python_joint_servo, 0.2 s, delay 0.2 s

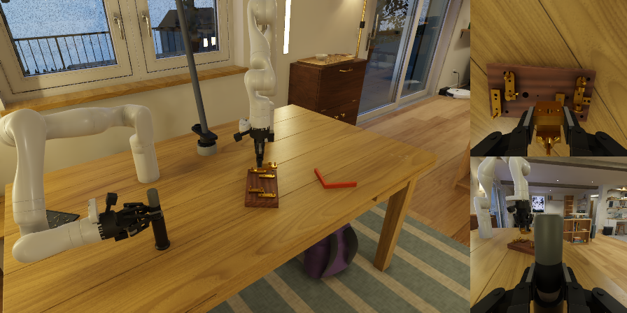R joints -60 75 -21 78 -42 97 147, 476 -444 138, 17 99 0, 99 -17 1, 31. L joints 46 33 6 96 -4 51 87, 409 10 130, 0 0 -100, -81 58 0, 35. Camera 1185 -617 687, -73 49 -48, 57 82 -3
right.servo_j([-1.055, 1.316, -0.362, 1.356, -0.731, 1.692, 2.565])
right.gripper.move(0.031)
left.servo_j([0.810, 0.579, 0.105, 1.680, -0.071, 0.888, 1.515])
left.gripper.move(0.035)

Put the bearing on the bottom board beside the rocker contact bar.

right.gripper.move(0.021)
left.servo_j([0.803, 0.641, 0.074, 1.688, -0.064, 0.811, 1.555])
left.gripper.move(0.026)
